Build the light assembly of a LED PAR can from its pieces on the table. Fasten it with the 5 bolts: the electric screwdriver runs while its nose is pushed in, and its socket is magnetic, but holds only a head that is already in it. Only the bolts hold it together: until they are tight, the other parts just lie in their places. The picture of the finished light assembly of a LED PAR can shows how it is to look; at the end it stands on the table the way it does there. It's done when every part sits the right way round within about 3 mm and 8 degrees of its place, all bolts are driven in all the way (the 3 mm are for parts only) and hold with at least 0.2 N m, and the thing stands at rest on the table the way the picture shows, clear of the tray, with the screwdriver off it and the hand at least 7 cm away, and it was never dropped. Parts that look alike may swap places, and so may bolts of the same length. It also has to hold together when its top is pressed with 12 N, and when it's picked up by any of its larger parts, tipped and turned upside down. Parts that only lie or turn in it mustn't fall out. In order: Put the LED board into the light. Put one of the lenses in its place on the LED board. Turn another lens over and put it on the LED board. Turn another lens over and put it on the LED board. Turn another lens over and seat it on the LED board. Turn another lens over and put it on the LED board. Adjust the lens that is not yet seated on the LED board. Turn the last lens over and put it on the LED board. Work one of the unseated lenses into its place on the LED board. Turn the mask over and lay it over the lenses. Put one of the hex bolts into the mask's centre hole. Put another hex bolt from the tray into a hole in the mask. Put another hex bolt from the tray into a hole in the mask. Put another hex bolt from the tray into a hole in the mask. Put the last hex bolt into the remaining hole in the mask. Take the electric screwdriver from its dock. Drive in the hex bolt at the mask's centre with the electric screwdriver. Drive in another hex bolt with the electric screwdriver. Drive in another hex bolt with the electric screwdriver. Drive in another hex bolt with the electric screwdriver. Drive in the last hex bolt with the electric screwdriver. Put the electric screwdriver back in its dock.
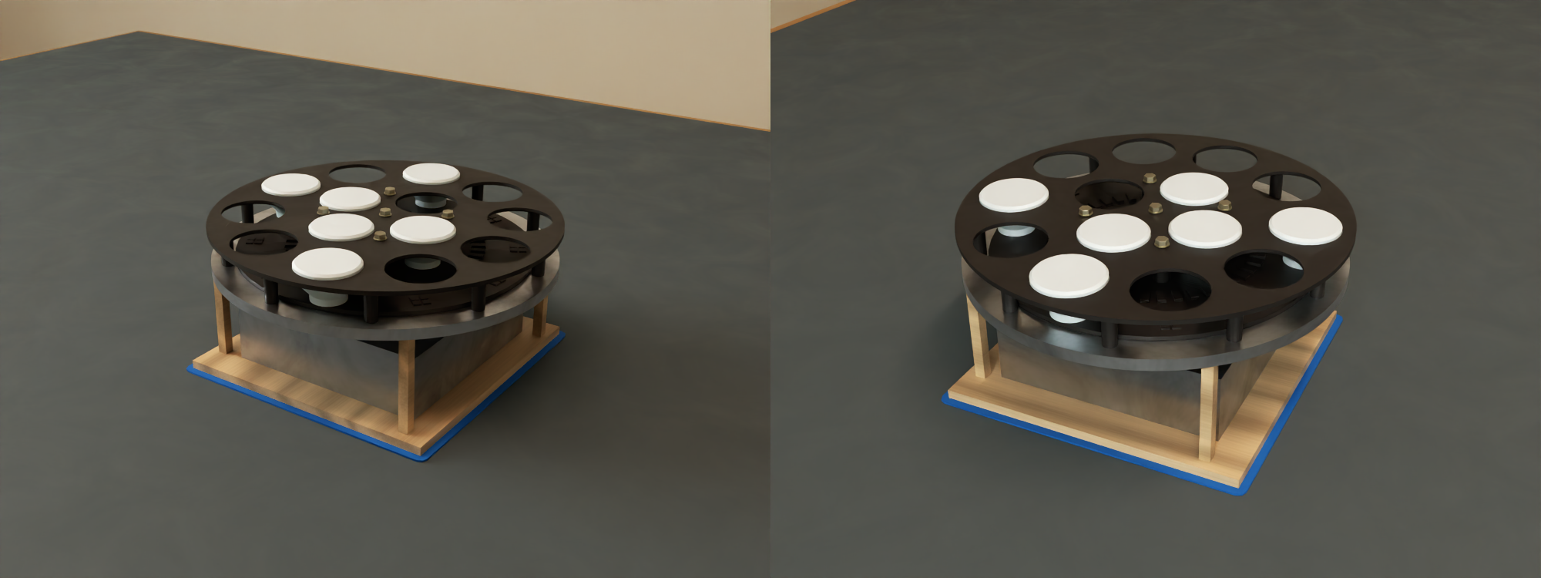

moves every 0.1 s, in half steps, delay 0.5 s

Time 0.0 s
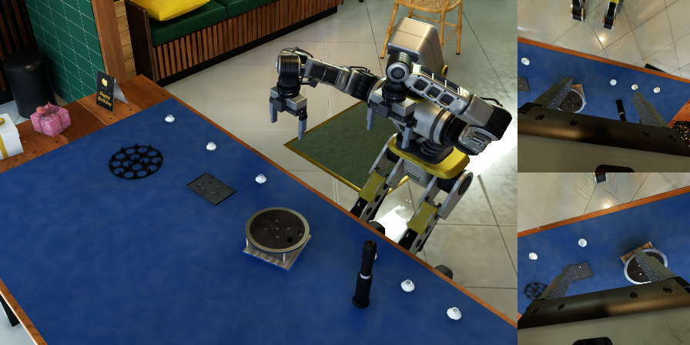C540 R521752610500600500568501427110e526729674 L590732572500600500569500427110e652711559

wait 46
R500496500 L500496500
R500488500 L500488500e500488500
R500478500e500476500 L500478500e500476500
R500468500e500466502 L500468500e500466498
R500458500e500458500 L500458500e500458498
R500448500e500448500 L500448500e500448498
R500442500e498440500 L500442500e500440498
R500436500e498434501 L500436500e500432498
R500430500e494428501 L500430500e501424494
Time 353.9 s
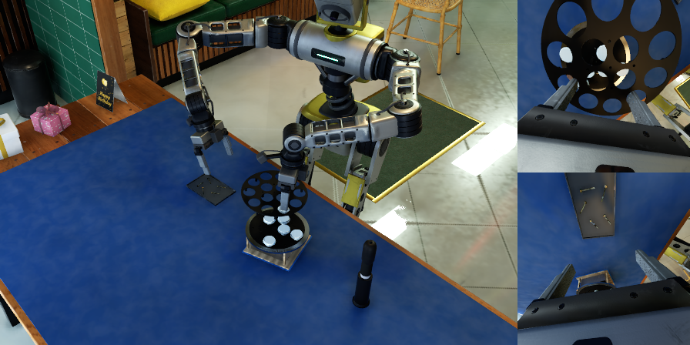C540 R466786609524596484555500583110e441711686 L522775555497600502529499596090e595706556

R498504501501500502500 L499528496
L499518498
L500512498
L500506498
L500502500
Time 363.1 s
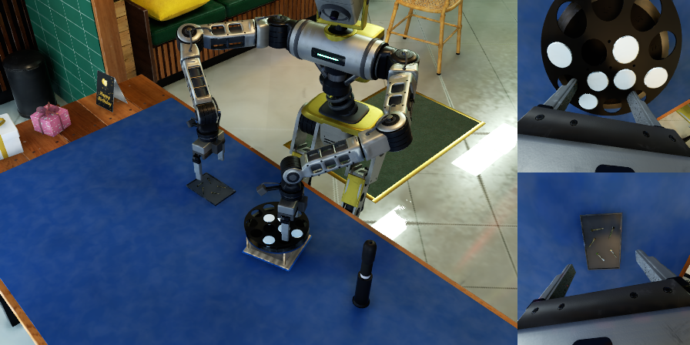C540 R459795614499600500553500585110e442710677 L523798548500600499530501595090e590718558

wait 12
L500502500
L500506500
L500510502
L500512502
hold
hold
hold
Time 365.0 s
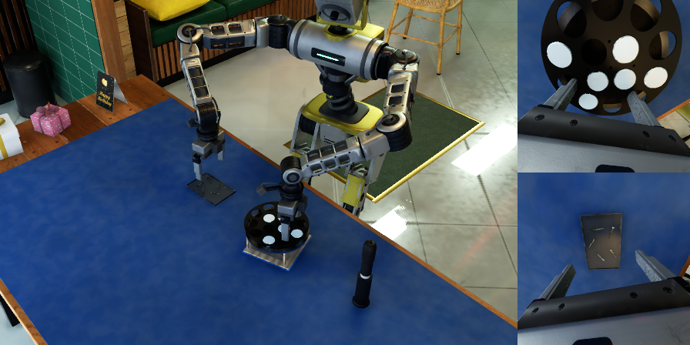C540 R459795614499600500553500585110e442710677 L523798548500600499530501595090e590718558

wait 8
Le506524501
hold
hold
hold
hold
hold
hold
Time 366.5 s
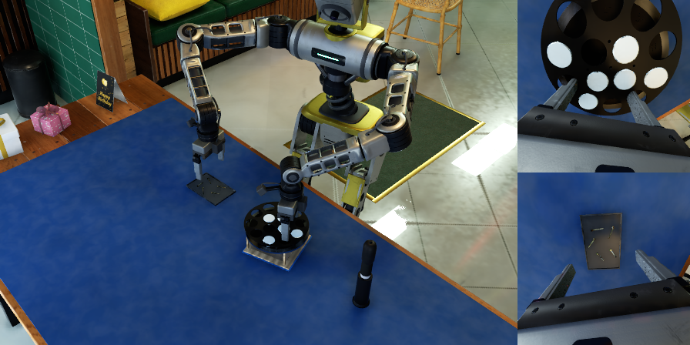C540 R459795615499600500553500585110e442710677 L523798548501600499530501595090e590719558

hold
hold
hold
hold
hold
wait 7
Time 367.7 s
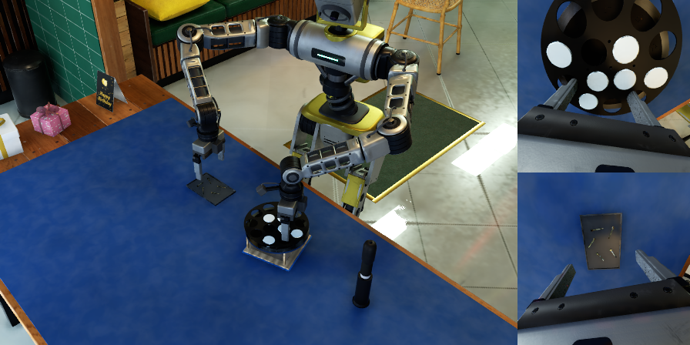C540 R459795615499600500553500585110e442710677 L523798548501600499530501595090e591720558

hold
hold
hold
hold
hold
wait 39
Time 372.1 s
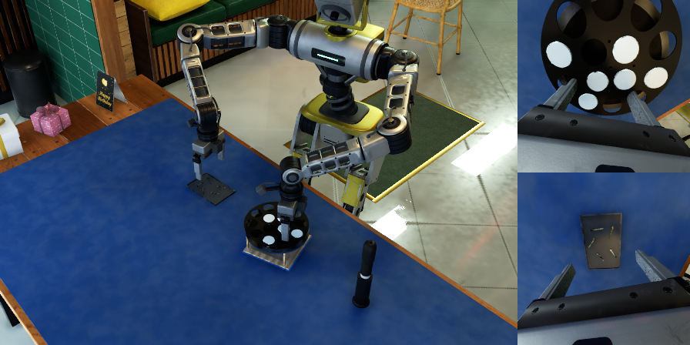C540 R459795615499600500553500585110e442710677 L523798548501600499530501595090e590720558

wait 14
L500510500
hold
L500508500
L500502500
L500500500
L502500500
hold
L502502500
hold
L502504500
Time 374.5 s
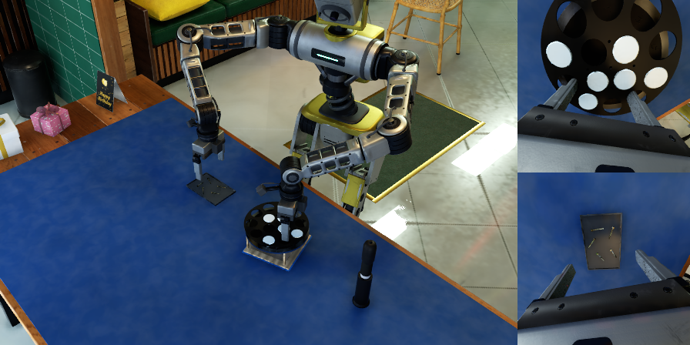C540 R459795614499600500553500585110e442710677 L523798548501600499530501595090e591720558

hold
L502504499
hold
L500504498
L499504498
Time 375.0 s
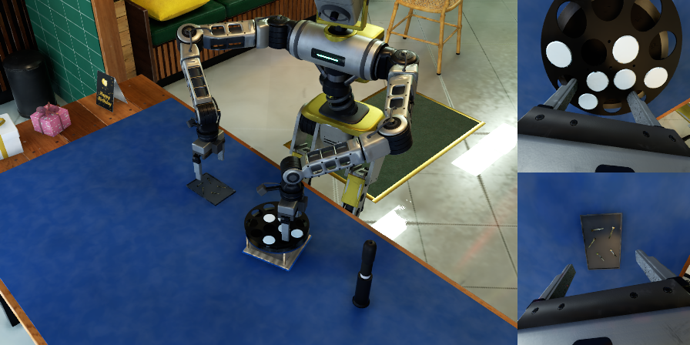C540 R459795614499600500553500585110e442710677 L523798548500600499530501595090e591720558

L498504500
L498506501500500502500
L500506502
L500508502
hold
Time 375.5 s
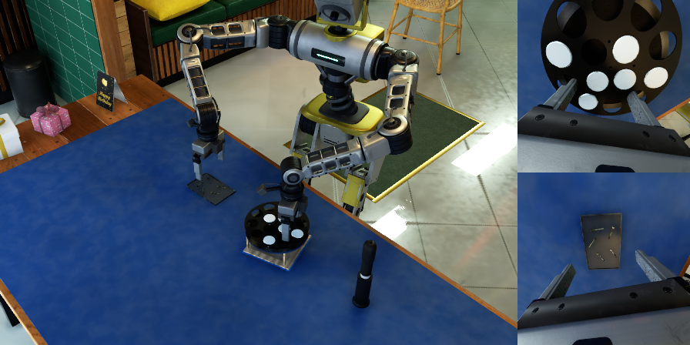C540 R459795614499600500553500585110e442710677 L523798548501600499530500595090e591720558

L501510502
hold
hold
hold
hold
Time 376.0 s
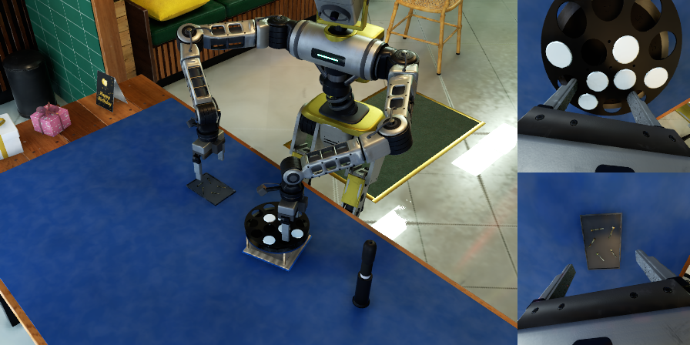C540 R459795614499600500553500585110e442710677 L523798548501600499530500595090e591720558

hold
hold
hold
hold
hold
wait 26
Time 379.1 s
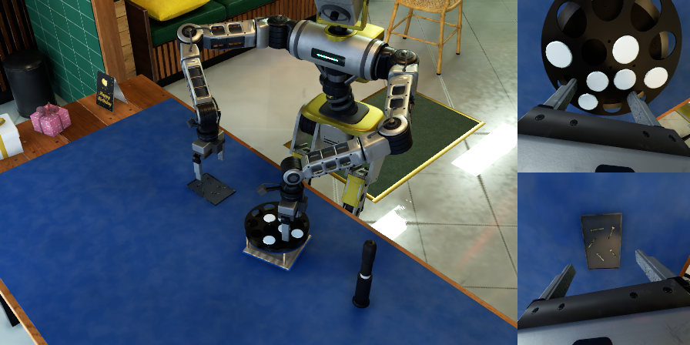C540 R459795614499600500553500585110e442710677 L523798548500600500530500595090e591720558

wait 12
L500508500
L500506500
L500504500500498500500
hold
L502504500500496500500
hold
L502504500500496500500
L504504499500494500500
hold
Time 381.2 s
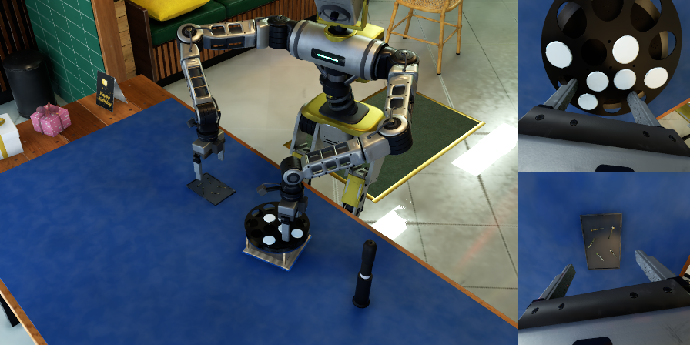C540 R459795614499600500553500585110e442710677 L523798548500600500530500595090e591720558

hold
hold
hold
L500506500500502500500
hold
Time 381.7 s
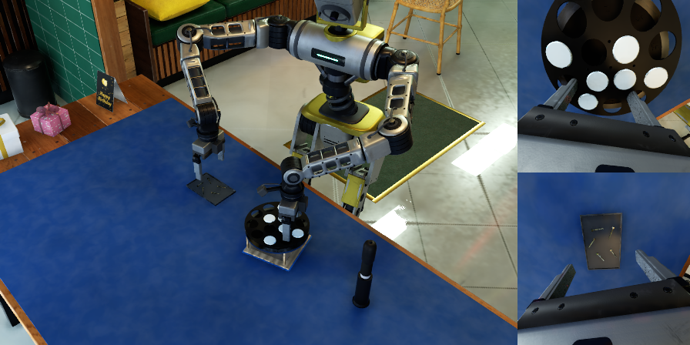C540 R459795614499600500553500585110e442710677 L524798548500600500527500596090e591720558

L500508500
hold
L502510500
hold
hold
hold
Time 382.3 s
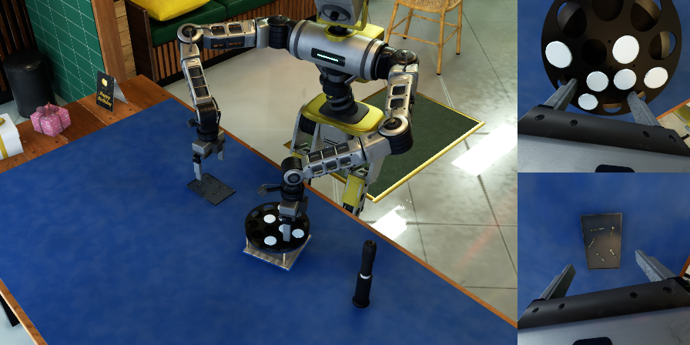C540 R459795614499600500553500585110e442710677 L524798548500600500527500596090e591720558

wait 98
L502510499500500500514
L502510499500500500513
hold
L498500500
R500502498500498500500 L498498500
R501504496500494500500 L500492500
R506510493500486500460 L500484502
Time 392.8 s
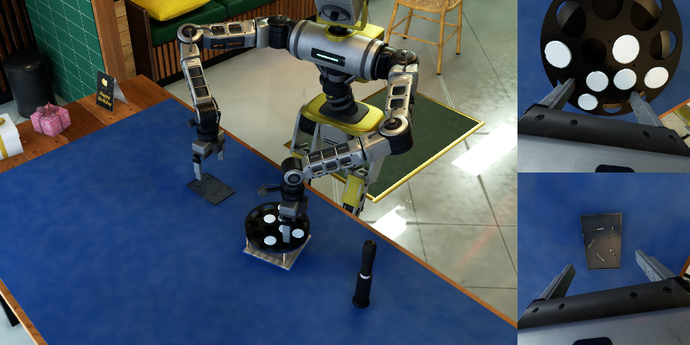C540 R459795614499600500553500585110e442710677 L524799548501600500527500596104e591721558

R511516488500476500460 L498472501
R515524481500468500460 L495464503500498500500
R514530477500460500460 L495456505500494500500
R514532477500458500467 L487454509500488500460
R513532481500464500500 L473456516500478500460
R510532486498472500500 L457460524500466500460
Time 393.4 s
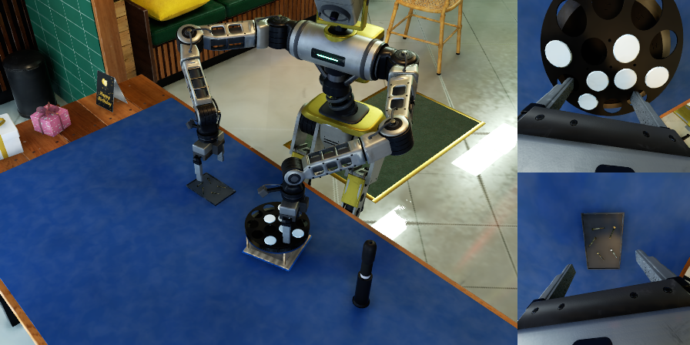C540 R459796614499600500549500587098e442711676 L524798548500600500527500596103e592720557

R506532493498482500500 L445460532500454500460
R503526497500492500500 L439458539500448500460
R500518498 L435462540500444500460
R498510500 L434464542500444500460
L433464539500444500461
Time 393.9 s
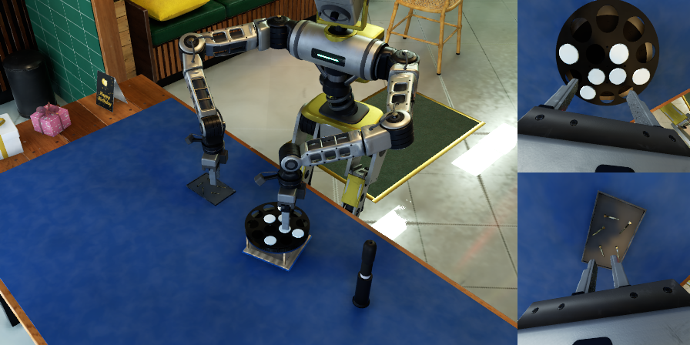C540 R463804608499600501517500599025e444715669 L521787550500600499518501598073e591715557

L436462536500446500500
L439466532500450500500
L448472528500460500500
L466482521500472500500
L483490512500484502500
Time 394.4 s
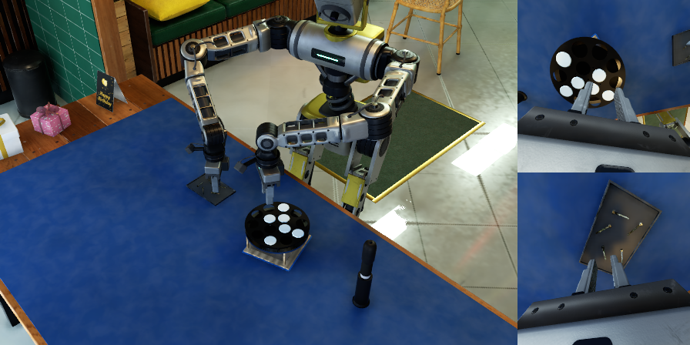C540 R464810607500600500509500600025e445718666 L505776560500600500471500596024e576711562

hold
hold
L500500500500500500500
hold
hold
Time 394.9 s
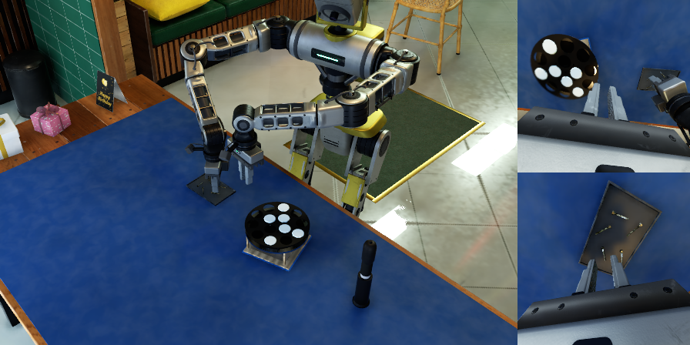C540 R463810607500600500509500600025e445718666 L490768568500600500436500577016e562708571

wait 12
R500500500500500500486
R500502500500502500500
R500506500500506500500
R502510500500508500500e501498494
R502510500500510500500
R500510500
R500512500
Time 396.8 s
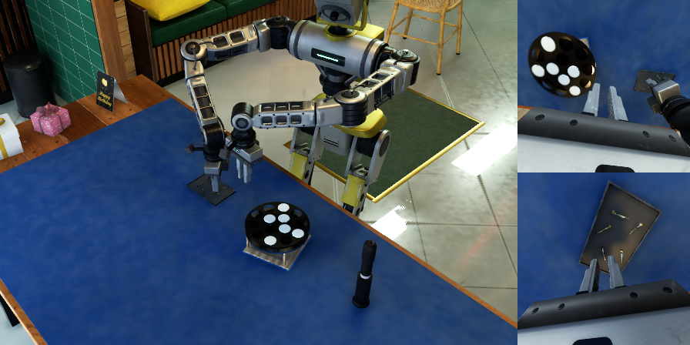C540 R463810607500600500509500600011e445718666 L489768569500600500434500575016e562708571

R500512500
R500510502
R498510501
R498510501
R500508500
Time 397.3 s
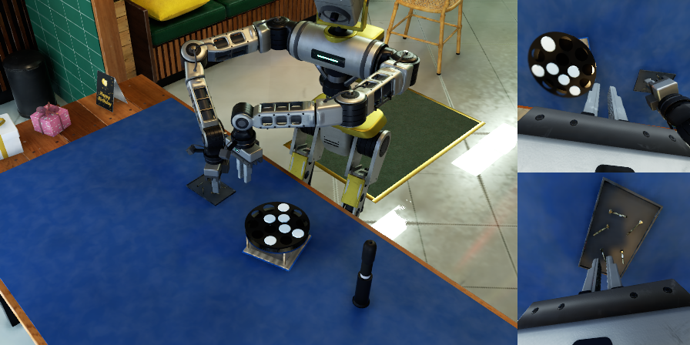C540 R464812607499600500515500599011e446719665 L489768569500600500434500575016e562708571

R500506500
R500506498
hold
R500504500
R500504500
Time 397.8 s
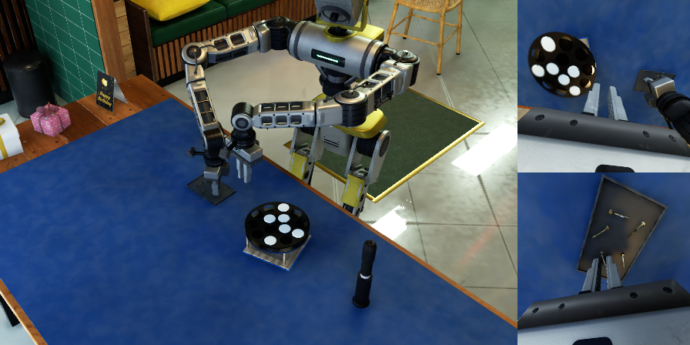C540 R463815607500600500515500599011e446720665 L489768569500600500434500575016e562708571

R500504500
R502504499
hold
R500500500
hold
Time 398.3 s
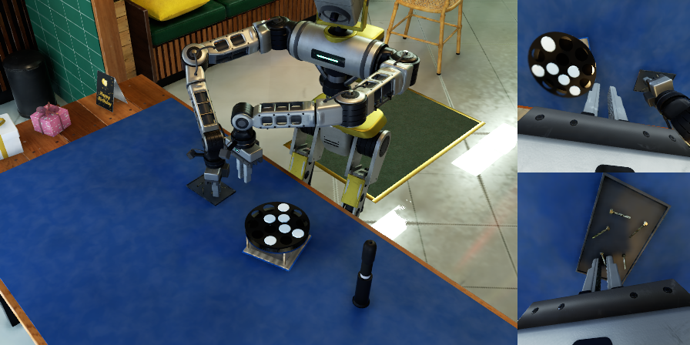C540 R463816607500600500515500599011e446721664 L489768569500600500434500575016e562708571

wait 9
R500500500500500500488
hold
hold
hold
hold
hold
hold
hold
R500496500
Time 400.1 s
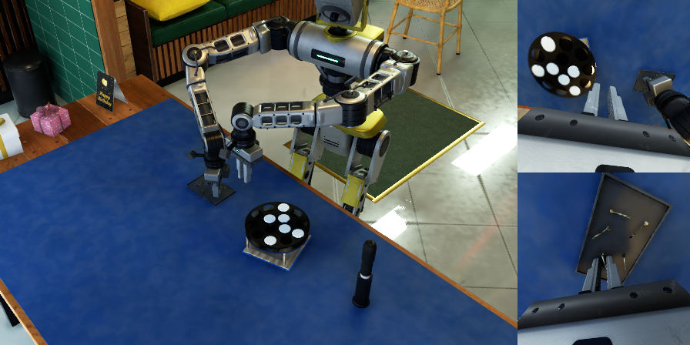C540 R464817607500600500515500599011e446721664 L489768569500600500434500575016e562708571

R502492500
R500484500 L500502500
R500474498
R499466496498498500500 L500502500
R501462496497494497500
R506464493494486492500 L500502502
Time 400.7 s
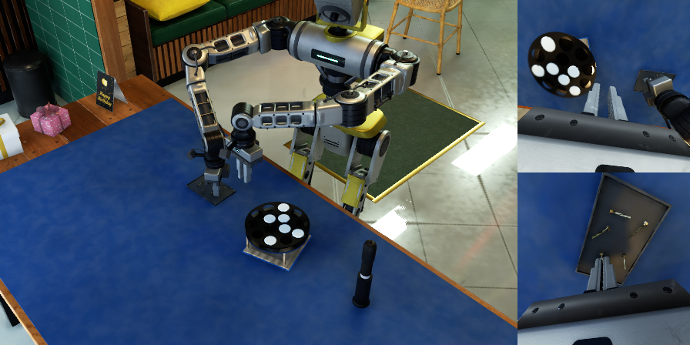C540 R464816607500600500515500599001e446721664 L489768569500600500434500575016e562708571

R512470486490476489500
R515480479484464488500 L500502500
R519486474479456487500
R519488474475454486500 L500502498
R519488472473454485500 L500504498
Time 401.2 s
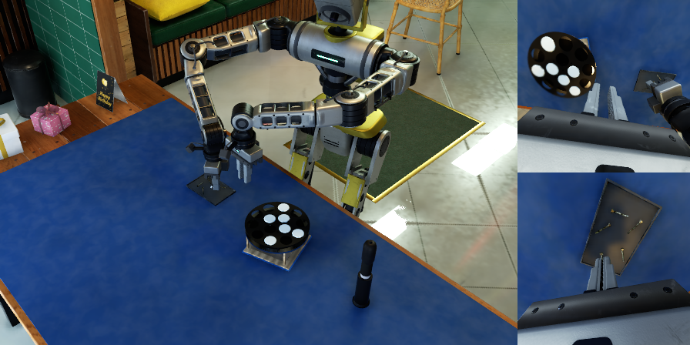C540 R464808606501600498512502599001e445718666 L489768569500600500434500575016e562708571

R519488474470454487500 L502504500
R519486474467454490500 L502504500
R517482473467454492500
R517482473465454493500 L500504498
R519482474464456495500
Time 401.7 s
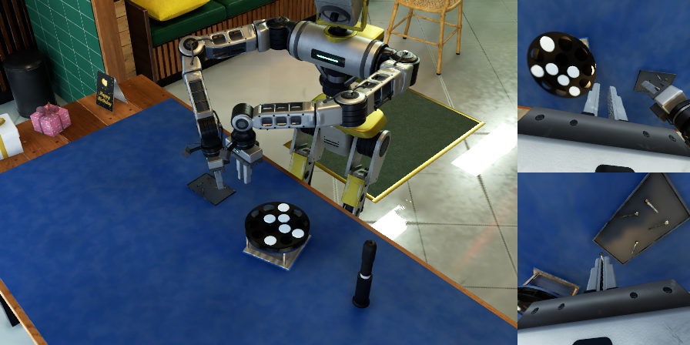C540 R468803600516597484477519595001e444718671 L489768569500600500434500575016e562708571

R519484474462458497500 L500504500
R519484472459460498500
R517484473459462500500 L500502500
R517482473456462502500 L500502500
R517480473454464501500
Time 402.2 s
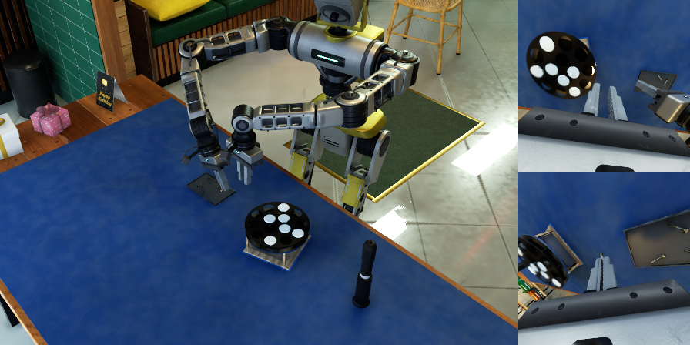C540 R473799593535588467445548568001e443723676 L490770569500600500434500575016e562709571

R516480475454466503500 L500502500
R517480473453468505500 L500502498
R517480473451470507500 L500504498
R517480473451472508500 L500504500
R516480475450474510500 L500504500
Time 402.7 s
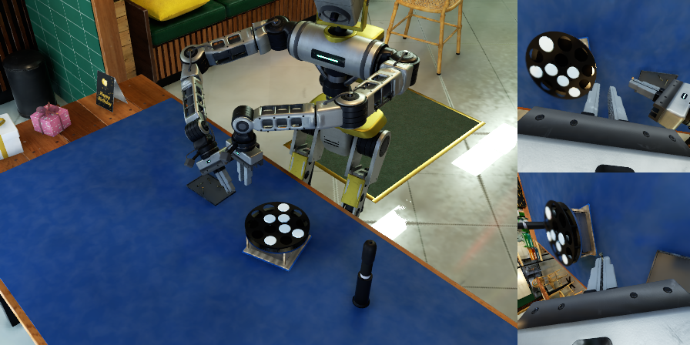C540 R478795586550572452428566523001e444730680 L490770569500600500434500575016e562709571

R517480473448476510500
R517482473446478509500 L500502500
R516482475446480509500
R516482477448484512500 L500502502
R514482477446488511500 L500502500
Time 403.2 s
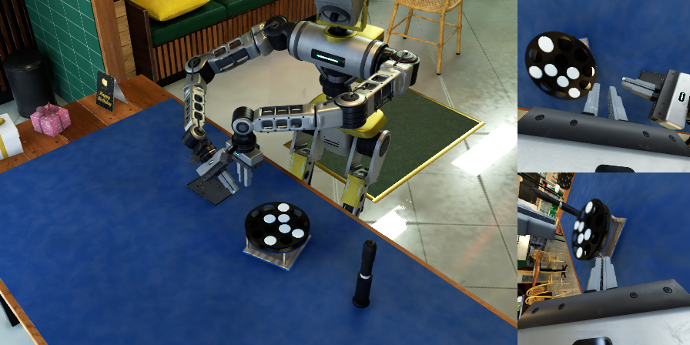C540 R483789579562551441425560473001e447741681 L490771568500600500434500575016e562710571

R512480478448490512500 L500502500
R512482478452492511500 L500502500
R513484482463494509500 L500502500
R511490488474498506500 L500502500
R506492493485500502500 L500502500
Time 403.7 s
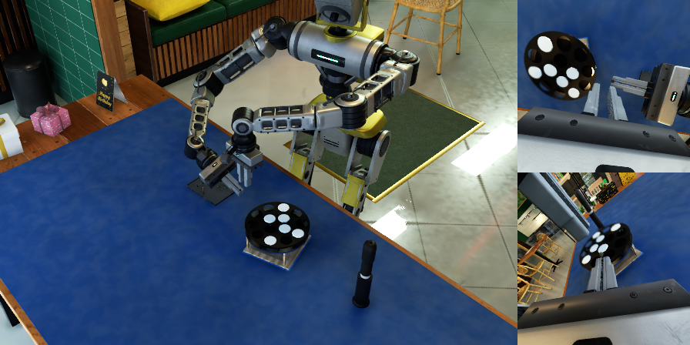C540 R487784572570527434429531437001e454753679 L490771569500600500434500575016e562710571

R502498499494500501500
hold
hold
hold
hold
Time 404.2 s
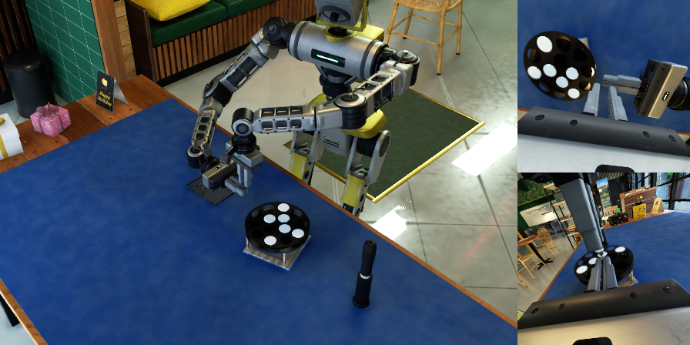C540 R490780568572508431431501428001e462761675 L490772569500600500434500575016e562710571

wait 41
L500500500500500500497
L500506500500500500507
L500510498
L502516499
L502518500
L502518500
L500512500
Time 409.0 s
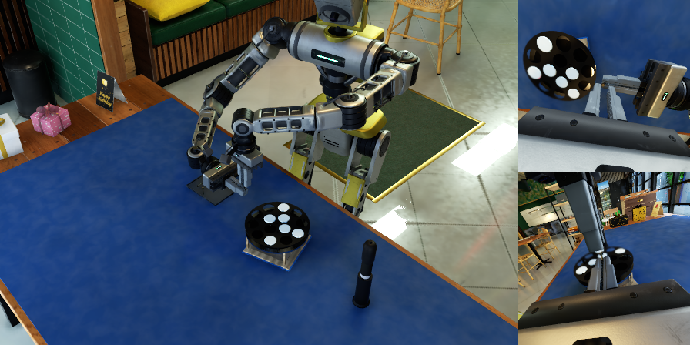C540 R490780568572507431431500427001e463761675 L490772569500600500434500575013e562710571

hold
hold
L500500500500500500487
hold
hold
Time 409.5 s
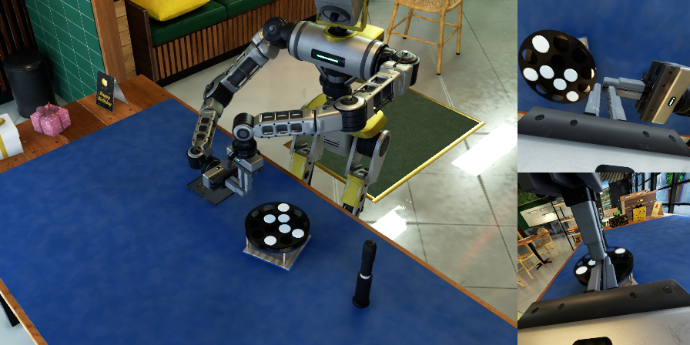C540 R490780568572507431431500427001e463761675 L490776568500600500434500575013e562712571

hold
hold
hold
hold
R500500500498500501500
hold
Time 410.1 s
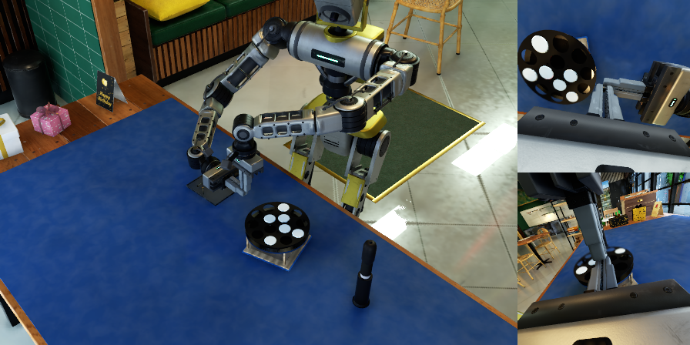C540 R490780568572507431431501428001e463761675 L490777568500600499434500575006e562713571

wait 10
R500500500500498502514
hold
R500500500500500500500
hold
hold
R498500501
R495500505
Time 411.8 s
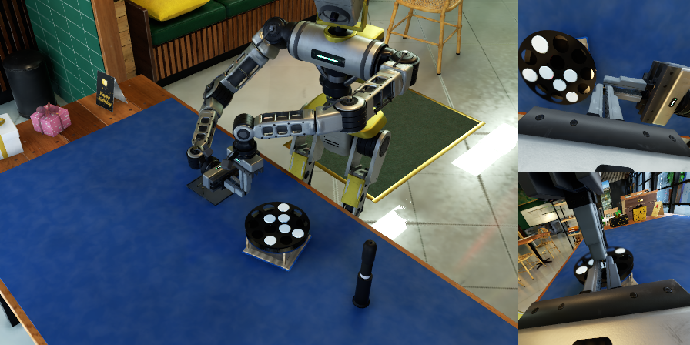C540 R490780568573508432432500427016e463761675 L490777568500600499434500575006e562712571

R489500510 L502500500
R484500515 L504500499
R481502520503500503500 L512500493
R477504525507500504500 L524502485
R478508532516500510500e470472532 L544508472
R476514537527502515500 L561512459
